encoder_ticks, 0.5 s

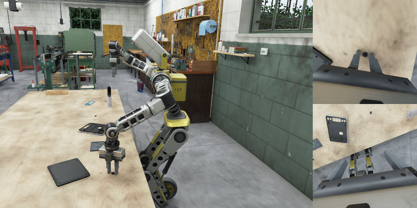R joints 109 37 -72 102 -67 115 -107, 377 -143 1118, 0 0 -100, 0 -100 0, 110. L joints 64 91 -91 78 97 -65 -123, 308 608 773, 0 0 -100, -95 31 0, 27. Torso joints 357. Base. Camera 171 1607 1395, -6 -96 -28, -100 6 2
3290,2468,1233,3210,1289,3352,830,110,2778,3088,1016,2932,3148,1313,645,27,357,0,0,2048

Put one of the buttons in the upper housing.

3290,2468,1232,3210,1289,3352,830,110,2778,3088,1016,2932,3148,1313,645,17,357,0,0,2048
